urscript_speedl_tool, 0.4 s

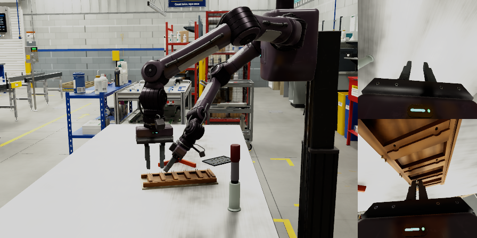R -58 523 1585, -59 80 -5, -3 -9 -100, 6. L -78 360 1136, 0 100 0, -98 0 -18, 31. Base. Camera 1336, 0 19 98, 100 1 0

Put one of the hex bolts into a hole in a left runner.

speedl(in_tool([0.007, -0.001, 0.007, 0.00, 0.00, 0.00]), a=5) # right
rq_move(254) # right
speedl(in_tool([0.000, 0.000, 0.000, 0.00, 0.00, 0.00]), a=5) # left
rq_move(183) # left
set_base([0.000, 0.000, 0.000])
